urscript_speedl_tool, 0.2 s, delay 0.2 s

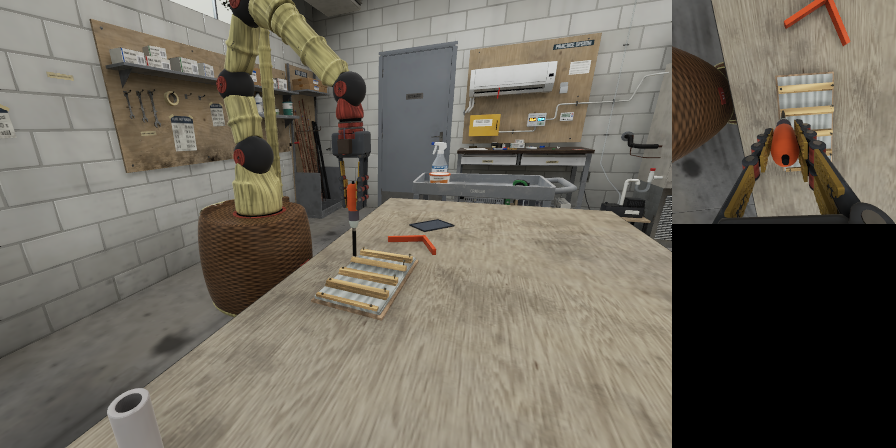R 41 183 803, 2 100 -1, 87 -2 -49, 33. Base. Camera 1141, -1 29 96, 100 3 0

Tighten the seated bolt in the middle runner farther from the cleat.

speedl(in_tool([0.000, -0.004, 0.002, 0.00, 0.00, 0.00]), a=5)
rq_move(209)
set_base([0.000, 0.000, 0.00])
